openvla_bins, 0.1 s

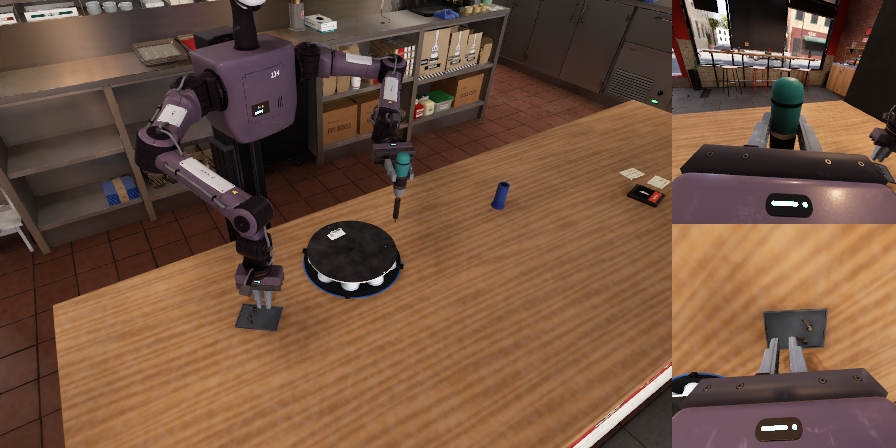R -188 206 1094, 0 77 64, -100 -5 6, 13. L 175 -129 1113, 15 70 -70, -99 8 -12, 36. Base. Camera 928, 0 -77 -64

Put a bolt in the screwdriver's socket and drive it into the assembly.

127 129 128 128 140 137 31 128 128 128 128 128 128 2 128 128 128
